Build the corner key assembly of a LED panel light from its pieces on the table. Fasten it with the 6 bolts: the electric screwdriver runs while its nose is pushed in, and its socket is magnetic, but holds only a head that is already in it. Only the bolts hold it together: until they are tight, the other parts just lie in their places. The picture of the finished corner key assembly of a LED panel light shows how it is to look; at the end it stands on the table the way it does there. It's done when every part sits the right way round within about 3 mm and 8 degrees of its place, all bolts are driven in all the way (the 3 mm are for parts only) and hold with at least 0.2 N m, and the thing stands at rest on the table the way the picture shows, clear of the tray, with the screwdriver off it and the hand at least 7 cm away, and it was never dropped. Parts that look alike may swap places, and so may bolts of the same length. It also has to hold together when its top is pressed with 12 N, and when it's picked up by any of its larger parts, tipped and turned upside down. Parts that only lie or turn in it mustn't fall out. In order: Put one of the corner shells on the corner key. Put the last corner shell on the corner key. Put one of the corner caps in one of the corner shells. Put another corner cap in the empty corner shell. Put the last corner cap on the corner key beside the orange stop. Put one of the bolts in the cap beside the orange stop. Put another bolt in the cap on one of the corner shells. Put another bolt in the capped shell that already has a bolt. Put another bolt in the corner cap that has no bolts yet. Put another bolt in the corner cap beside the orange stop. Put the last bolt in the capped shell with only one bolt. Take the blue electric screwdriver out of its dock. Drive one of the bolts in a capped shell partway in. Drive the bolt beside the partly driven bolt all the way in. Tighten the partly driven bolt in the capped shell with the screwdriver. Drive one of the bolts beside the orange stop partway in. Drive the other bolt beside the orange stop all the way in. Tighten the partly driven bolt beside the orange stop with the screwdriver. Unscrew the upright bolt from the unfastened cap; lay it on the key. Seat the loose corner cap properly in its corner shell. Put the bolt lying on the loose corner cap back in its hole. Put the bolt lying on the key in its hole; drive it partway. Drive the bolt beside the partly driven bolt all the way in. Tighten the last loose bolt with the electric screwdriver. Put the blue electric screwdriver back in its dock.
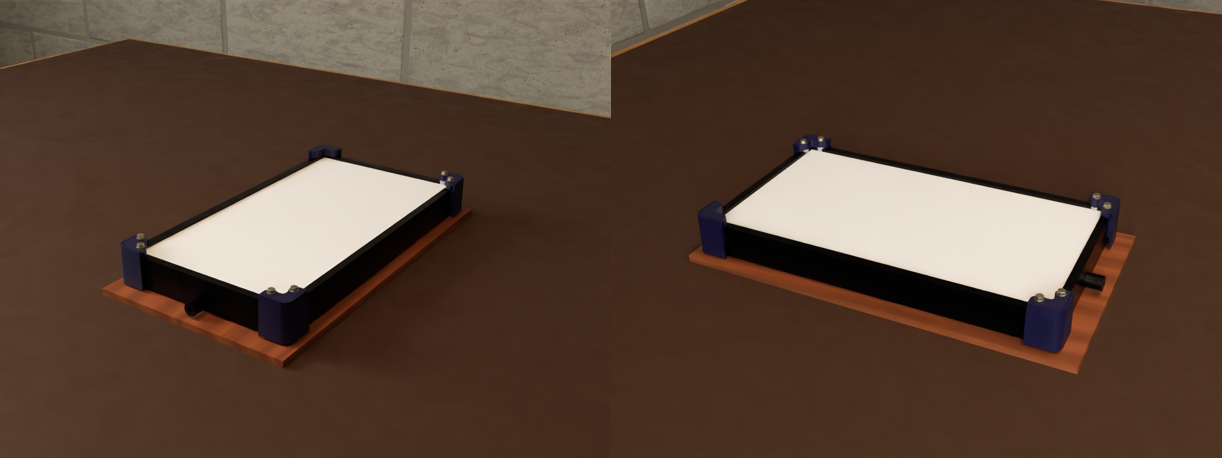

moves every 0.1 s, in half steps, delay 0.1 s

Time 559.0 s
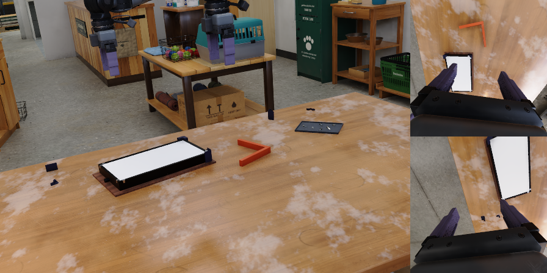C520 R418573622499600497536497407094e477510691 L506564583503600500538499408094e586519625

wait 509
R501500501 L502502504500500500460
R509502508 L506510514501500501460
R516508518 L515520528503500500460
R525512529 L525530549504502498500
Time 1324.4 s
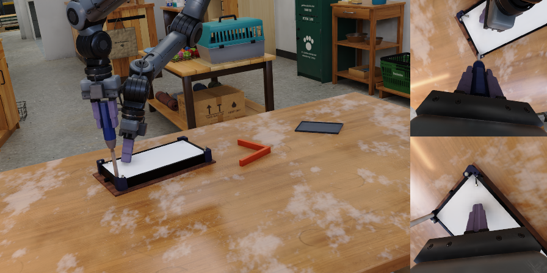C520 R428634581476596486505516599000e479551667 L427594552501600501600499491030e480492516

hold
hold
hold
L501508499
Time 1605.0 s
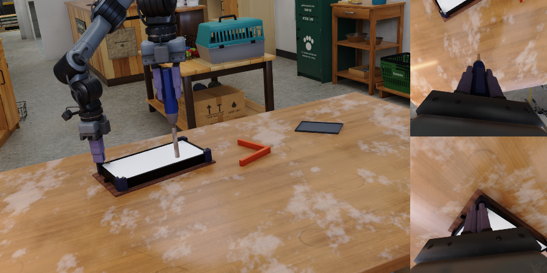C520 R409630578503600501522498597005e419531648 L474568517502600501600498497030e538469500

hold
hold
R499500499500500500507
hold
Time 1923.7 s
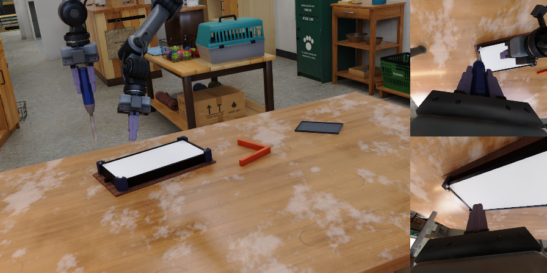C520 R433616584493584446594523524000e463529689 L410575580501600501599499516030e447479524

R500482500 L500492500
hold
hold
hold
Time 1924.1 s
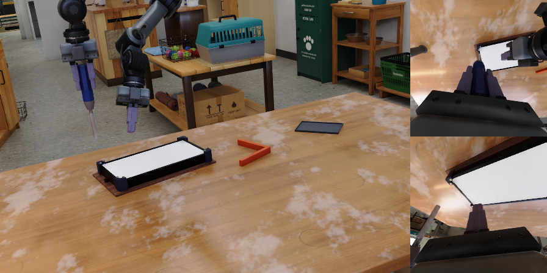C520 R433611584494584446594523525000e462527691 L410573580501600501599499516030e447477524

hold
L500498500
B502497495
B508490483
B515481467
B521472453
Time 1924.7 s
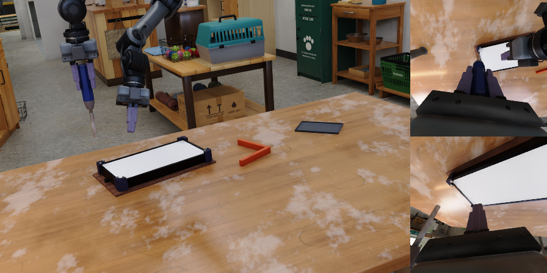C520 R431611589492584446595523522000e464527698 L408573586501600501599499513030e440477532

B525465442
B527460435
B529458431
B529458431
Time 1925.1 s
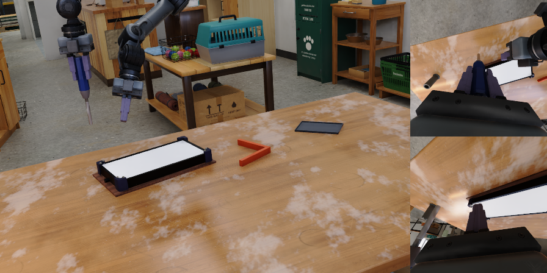C520 R420611624482584449597523504000e473527725 L396573624501600501600499495030e418477568

B528461434
B524466442
B520472453
B515480466
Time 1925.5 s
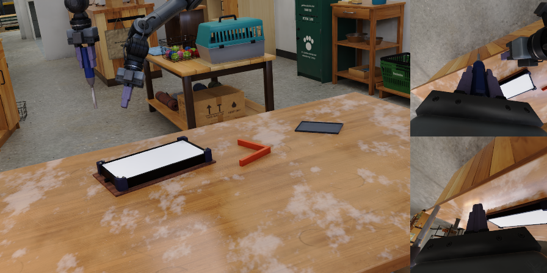C520 R416611658474584453596523487000e484527744 L393573662501600501597499477030e406477597

B508489481
hold
hold
hold
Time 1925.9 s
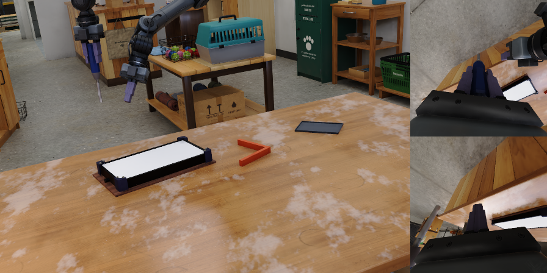C520 R416611670470584454595523481000e490527752 L393573676501600501596499471030e402477610

hold
hold
hold
hold
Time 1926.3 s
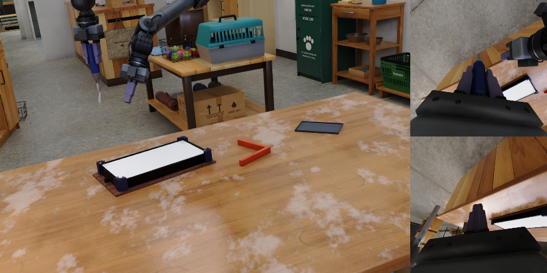C520 R416611670470584454595523481000e490527752 L393573676501600501596499471030e402477610

hold
hold
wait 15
L496498493
L490496479
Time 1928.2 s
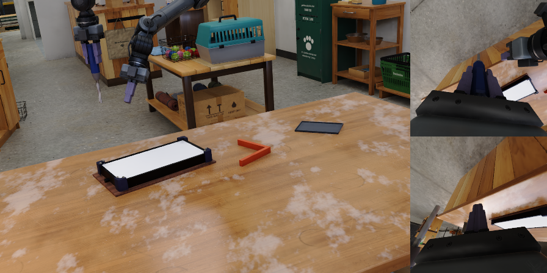C520 R416611670470584454595523481000e490527752 L393573676501600501596499471030e402477609

L478496457500498500500
L465498433
L457500417500496500500
L454498409
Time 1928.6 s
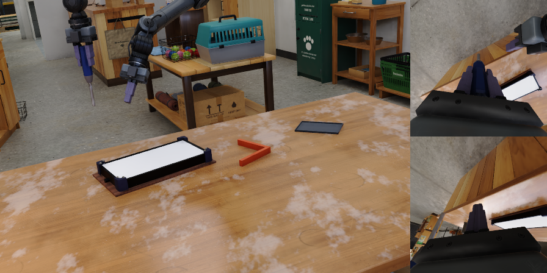C520 R416611670470584454595523481000e490527752 L386573662501600501596499473030e397475597

L456496408500498500500
L456496410500496500500
L456496410
L454494409499498499500
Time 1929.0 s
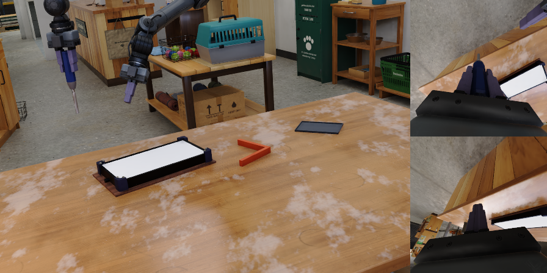C520 R416611670470584454595523481000e490527752 L377572642501600501597499475030e394474578

L453492408499496499500
L454492412500496500500
L456492410
L457490409500498500500
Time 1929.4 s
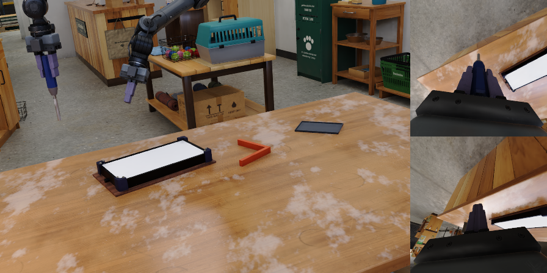C520 R416611670470584454595523481000e490527752 L367571622502600501597499477030e395472562

L459492410500496500500
L461496410500496500500e513490443
L461498407
L456498408499498501500
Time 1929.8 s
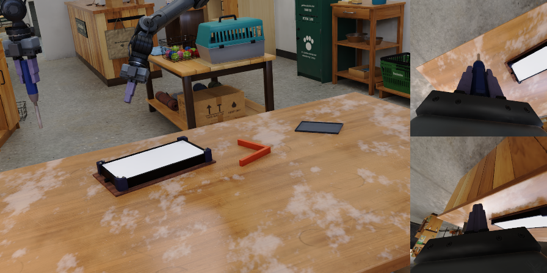C520 R416611670470584454595523481000e490527752 L358570602502600501598498479030e398470549

L454500409499496501500
L453498410500496500500
L453494410500496500500
L454492412
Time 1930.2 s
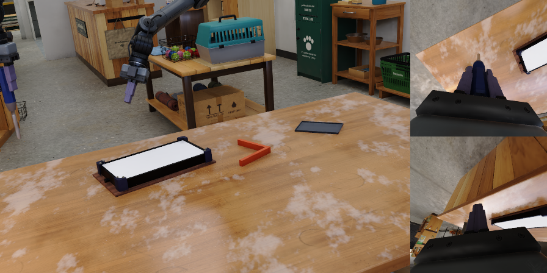C520 R416611670470584454595523481000e490527752 L348570581502600501598498482030e400471541

L457490412499498501500
L459490410499496501500
L456494410
L452500412500496500500
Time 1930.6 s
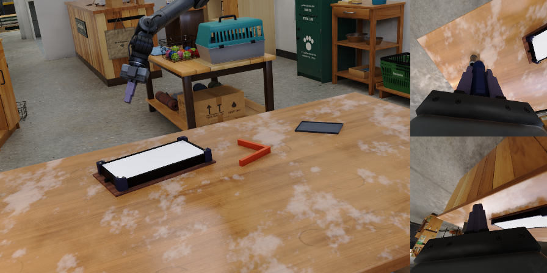C520 R416611670470584454595523481000e490527752 L338569562501600501599499484030e402471538

L460528432
L478566462
L494590486
L501590496
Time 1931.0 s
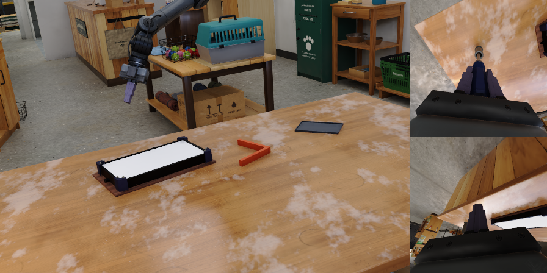C520 R416611670470584455595523481000e490527752 L333581551502600501599498485030e399480544

L501576499
L500558500
L500540500
L500530500
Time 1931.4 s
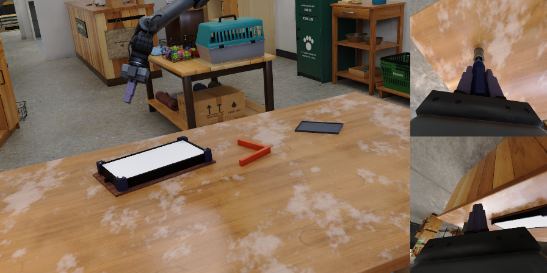C520 R416611670470584455595523481000e490527752 L333595551502600501599499485030e399489548

L500520497
L501512499
L499504499
L499502501
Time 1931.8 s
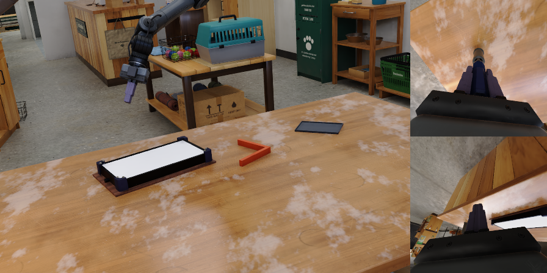C520 R416611670470584454595523481000e490527752 L333598551501600501599499485030e399492549

hold
hold
hold
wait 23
L499502499
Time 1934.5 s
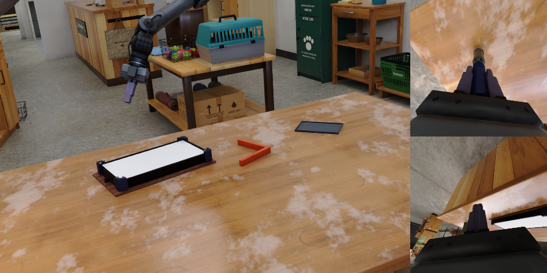C520 R416611670470584454595523481000e490527752 L333599551501600501599499485030e399492550

L500512497
L503516497
L501512499
L499508501
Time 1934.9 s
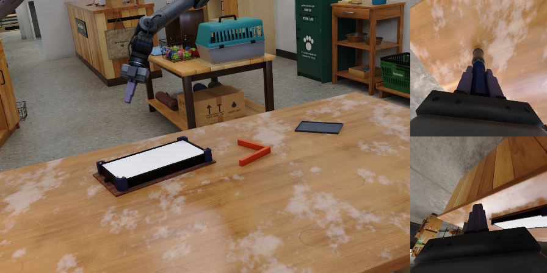C520 R416611670470584454595523481000e490527752 L334602551501600501599499485030e399495551

hold
L500502500
L501502499
hold
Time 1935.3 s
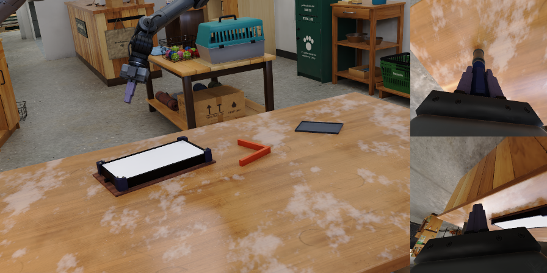C520 R416611670470584454595523481000e490527752 L333603551501600501599499485030e399495551

hold
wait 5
L501502499499500499516
hold
hold
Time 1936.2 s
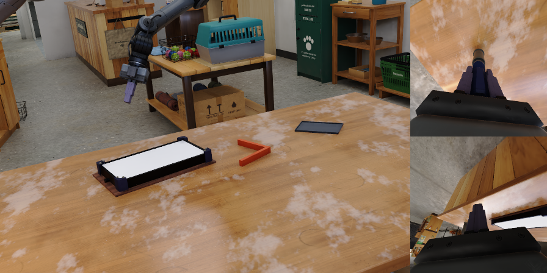C520 R416611670470584454595523481000e490527752 L333603551501600501599499485030e399496551

hold
hold
hold
L499496501
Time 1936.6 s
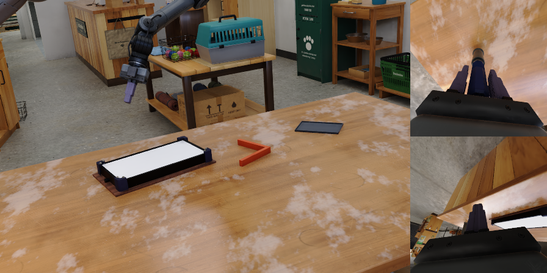C520 R416611670470584454595523481000e490527752 L334603550502600501599498485046e399496552

L500484503
L502468504
L500446503
L500428500
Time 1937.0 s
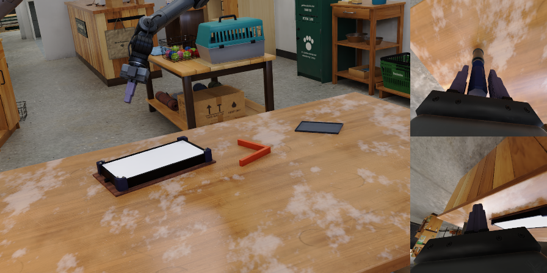C520 R416611670470584454595523481000e490527752 L334598551502600501599499485046e399490548

L500424497
L501430499
L500448500
L500466500
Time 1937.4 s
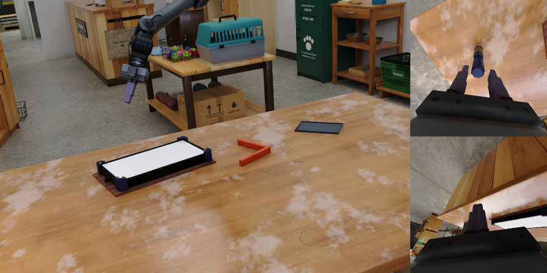C520 R416611670470584454595523481000e490527752 L334582551501600501599499485046e400480542

L501484501
L500496500
L500500500
hold
